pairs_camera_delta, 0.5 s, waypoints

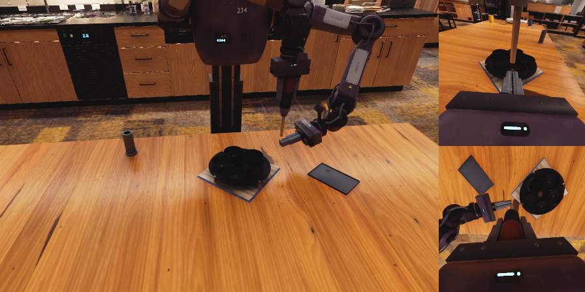R 215 -163 920, 1 83 55, -98 12 -16, 37. L 230 -13 1025, -92 38 -6, -27 -53 81, 2. Base. Camera 1420, -1 -83 -55

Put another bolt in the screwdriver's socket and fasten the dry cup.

R: position x=+1 y=+13 z=+10 rotation rx=+0.1 ry=-0.7 rz=-0.4 grip=-10 | L: position x=+0 y=+0 z=+0 grip=-2 | base forward=+0 left=+0 turn_left=+0.0
